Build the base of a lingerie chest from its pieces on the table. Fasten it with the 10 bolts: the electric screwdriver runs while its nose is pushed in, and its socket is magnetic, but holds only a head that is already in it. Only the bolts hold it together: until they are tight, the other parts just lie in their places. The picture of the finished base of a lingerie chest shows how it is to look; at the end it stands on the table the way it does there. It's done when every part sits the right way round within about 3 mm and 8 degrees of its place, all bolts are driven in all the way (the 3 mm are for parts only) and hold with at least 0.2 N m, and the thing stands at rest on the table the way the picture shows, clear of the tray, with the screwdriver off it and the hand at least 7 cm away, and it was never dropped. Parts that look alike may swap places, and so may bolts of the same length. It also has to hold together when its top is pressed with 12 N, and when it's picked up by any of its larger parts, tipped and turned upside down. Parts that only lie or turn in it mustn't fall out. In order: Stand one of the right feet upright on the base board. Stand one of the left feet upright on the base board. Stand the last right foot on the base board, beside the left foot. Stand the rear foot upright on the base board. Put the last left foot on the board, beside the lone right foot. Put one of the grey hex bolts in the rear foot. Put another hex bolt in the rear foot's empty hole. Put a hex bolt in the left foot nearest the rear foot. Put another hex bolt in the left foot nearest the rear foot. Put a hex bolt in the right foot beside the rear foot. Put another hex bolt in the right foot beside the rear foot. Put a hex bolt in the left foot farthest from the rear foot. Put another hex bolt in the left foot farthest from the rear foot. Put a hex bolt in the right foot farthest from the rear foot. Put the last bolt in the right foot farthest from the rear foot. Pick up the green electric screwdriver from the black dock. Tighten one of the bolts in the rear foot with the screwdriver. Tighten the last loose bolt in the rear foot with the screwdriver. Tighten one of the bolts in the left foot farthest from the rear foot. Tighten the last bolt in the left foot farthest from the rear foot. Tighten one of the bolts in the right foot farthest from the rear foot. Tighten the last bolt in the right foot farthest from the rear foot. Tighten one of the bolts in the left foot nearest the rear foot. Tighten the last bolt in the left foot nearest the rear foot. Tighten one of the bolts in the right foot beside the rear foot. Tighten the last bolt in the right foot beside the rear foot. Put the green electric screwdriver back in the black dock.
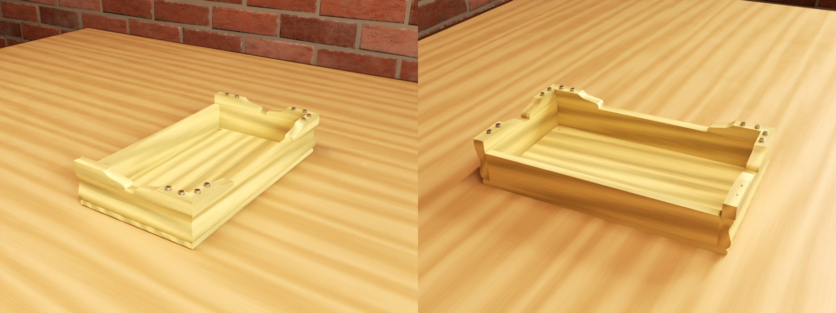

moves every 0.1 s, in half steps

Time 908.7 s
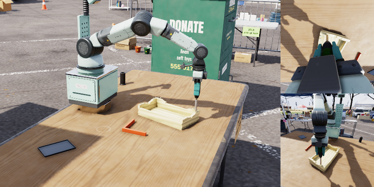C519 R578649673500600500475500403033e503557677

R500502500
hold
R500498500
hold
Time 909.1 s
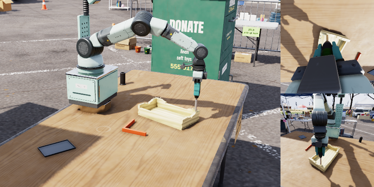C519 R578649673500600500475500403033e503557677

hold
hold
hold
hold
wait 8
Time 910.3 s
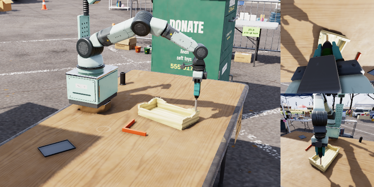C519 R578649673500600500475500403033e503557677

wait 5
R500500500
R500502500
R500506502
R500508502
R498510502
R498510500
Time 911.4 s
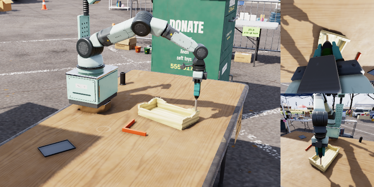C519 R578650673500600500475500403033e503557677

R498510500
R498510500
R498510500
hold
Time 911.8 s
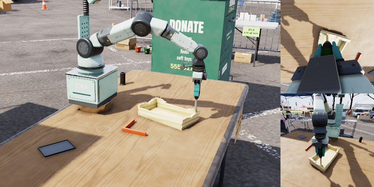C519 R578650673501600500475500403033e503557677

hold
hold
hold
hold
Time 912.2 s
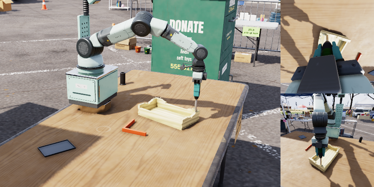C519 R578650673501600500475500403033e503558677

hold
R500508500
hold
hold
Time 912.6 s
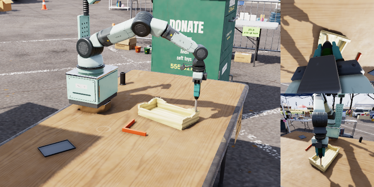C519 R578651673500600500475500403033e503558677

hold
hold
R498508500
hold
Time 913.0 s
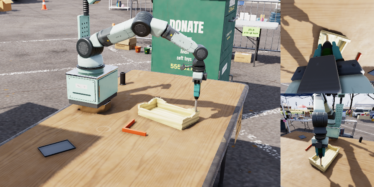C519 R578651673500600500475500403033e503558677

hold
hold
R498508500
hold
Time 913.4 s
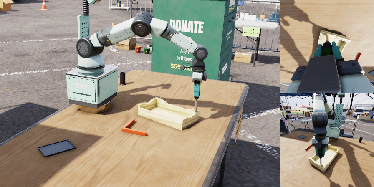C519 R578651673501600500475500403033e503558677

hold
R498508498
R500510498
hold
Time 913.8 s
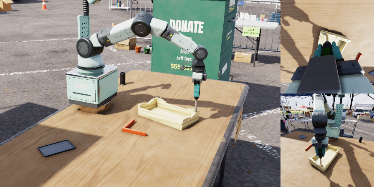C519 R578651673500600500475500403033e503558677

hold
R498510500
hold
R498510500
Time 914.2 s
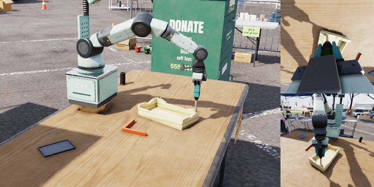C519 R578651673500600500475500403033e503558677

hold
R498512500
hold
R498512500
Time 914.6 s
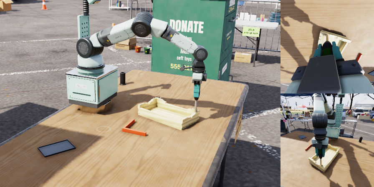C519 R578652673501600500475500403033e504558677

R498512500
R496514499
hold
R498516500
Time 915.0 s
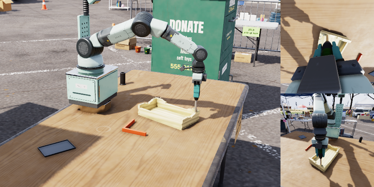C519 R578652673501600500475500403033e503558676

R498516500
hold
hold
hold
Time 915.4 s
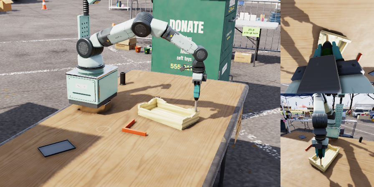C519 R578652673501600500475500403033e504558677

hold
R498516500
hold
hold
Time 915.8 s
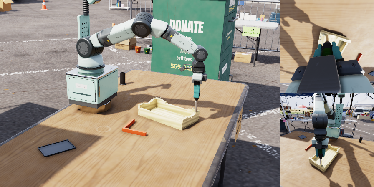C519 R578652673500600500475500403033e504559677

R496516501
hold
hold
hold
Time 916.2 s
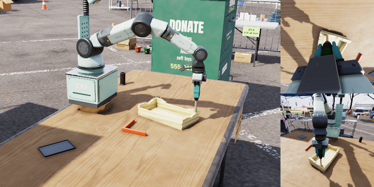C519 R578652673501600500475500403033e504558677

R498516500500500502500
hold
hold
hold
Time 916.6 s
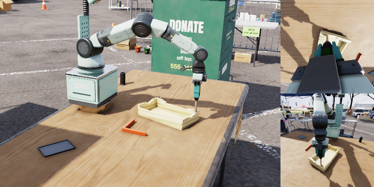C519 R578652673500600500475500403033e504559677

hold
hold
hold
hold
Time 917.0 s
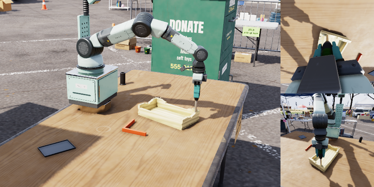C519 R578652673500600500475500403033e504559677

hold
hold
hold
hold
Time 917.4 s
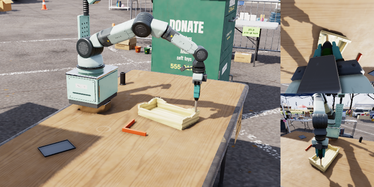C519 R578652673500600500475500403033e504559677

hold
hold
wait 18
R496512501
R498506502498500500500
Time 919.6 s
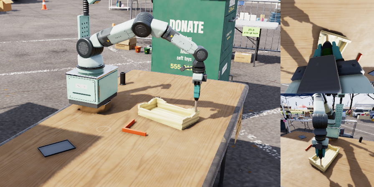C519 R578652673500600500475500403033e504559677

R501502506492500501500
R504500512484500504500
R504504516479500505500
R505506517475500506500
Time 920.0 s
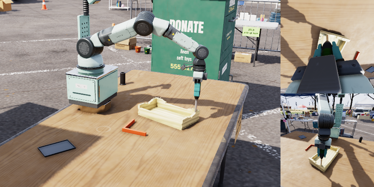C519 R578652676497599489475489404033e507558683

R505508519475500506500
R505510519475500506500
R505512519475500506500
R505512517477498506500
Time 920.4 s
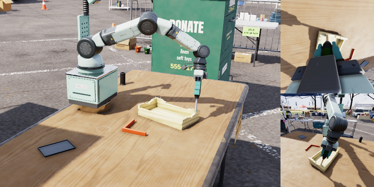C519 R580653680492595470476469408033e512560695

R502510514482498503500
R502506510488500502500
R501502506494500501500
R501500504
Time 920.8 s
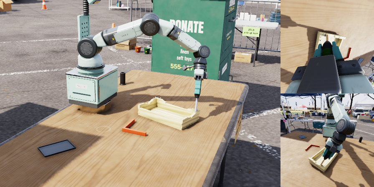C519 R580653683490592461477460411033e514561702

R500496502
R501490504
R502472500506500499500
R502446490517500495500
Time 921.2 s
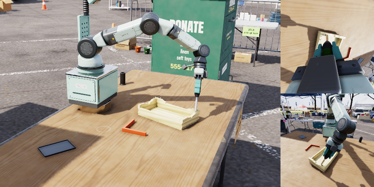C519 R580651683490592462477461411033e513560701

R505440479533500491500
R508458471547500489500
R507488469547500489500
R507518477533500491500
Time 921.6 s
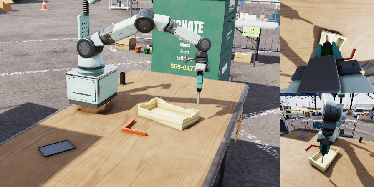C519 R581642678497599487475486404033e506555686

R504528487521500495500
R503518495
hold
hold
